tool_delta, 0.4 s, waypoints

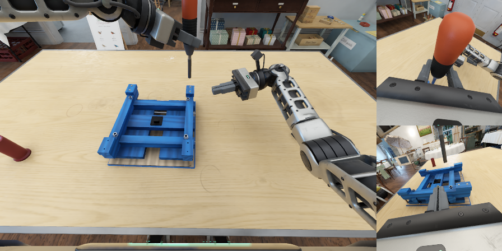R 94 318 401, -97 16 -16, -16 0 99, 2. L 8 165 420, 76 49 43, 49 -1 -87, 36. Base. Head 0 52. Camera 453, 0 79 61, 100 0 0

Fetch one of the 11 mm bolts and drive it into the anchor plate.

R500500500500500500499 L527547548501499500490 B500500500
